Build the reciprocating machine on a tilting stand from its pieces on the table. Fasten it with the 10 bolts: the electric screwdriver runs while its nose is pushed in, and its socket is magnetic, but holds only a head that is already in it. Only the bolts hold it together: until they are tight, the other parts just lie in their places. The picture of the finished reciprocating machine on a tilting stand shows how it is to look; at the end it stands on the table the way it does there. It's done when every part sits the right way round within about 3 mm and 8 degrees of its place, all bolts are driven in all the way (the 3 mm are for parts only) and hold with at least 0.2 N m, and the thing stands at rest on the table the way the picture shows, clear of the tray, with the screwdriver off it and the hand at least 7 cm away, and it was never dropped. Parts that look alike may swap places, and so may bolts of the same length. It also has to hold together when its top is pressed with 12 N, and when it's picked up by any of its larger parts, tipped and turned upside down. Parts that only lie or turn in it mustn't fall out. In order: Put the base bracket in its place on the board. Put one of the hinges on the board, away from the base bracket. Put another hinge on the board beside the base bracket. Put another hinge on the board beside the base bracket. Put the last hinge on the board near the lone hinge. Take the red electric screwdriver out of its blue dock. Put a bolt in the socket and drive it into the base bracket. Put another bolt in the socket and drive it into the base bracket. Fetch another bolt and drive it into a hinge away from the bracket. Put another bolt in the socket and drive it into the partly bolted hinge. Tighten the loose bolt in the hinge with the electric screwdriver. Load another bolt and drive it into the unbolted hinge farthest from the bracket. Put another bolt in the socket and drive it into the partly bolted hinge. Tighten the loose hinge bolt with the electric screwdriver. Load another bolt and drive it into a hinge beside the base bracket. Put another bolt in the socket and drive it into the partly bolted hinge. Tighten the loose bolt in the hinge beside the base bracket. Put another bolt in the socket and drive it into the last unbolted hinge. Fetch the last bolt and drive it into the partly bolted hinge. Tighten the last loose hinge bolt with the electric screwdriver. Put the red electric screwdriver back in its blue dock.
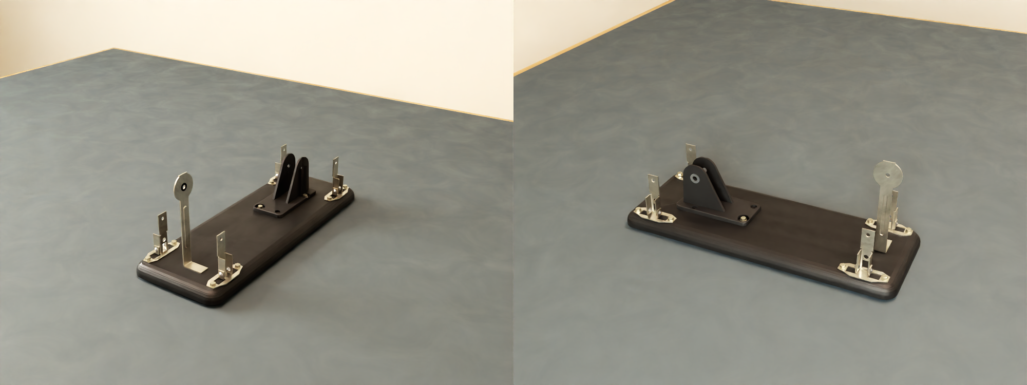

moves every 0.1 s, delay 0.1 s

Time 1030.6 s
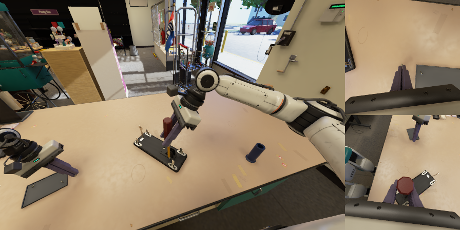C539 R493591321451586487477502597030e595549309 L395634312537592510437533430001e379571232 E486540

L556498506493488481500
L556499504492489481500
L554498504491489481500
L554497504491489481500
L554497505490490482500
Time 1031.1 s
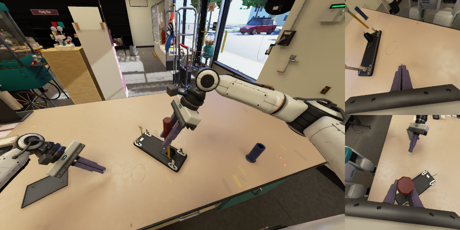C539 R493591321451586487477502597030e595549309 L426633314566575508468537413001e385580235 E486540

L554497505489491482500
L554496504489492481500
L553496504488493481500
R500499500 L551496505488494482500e528520508
L549496506488495483500
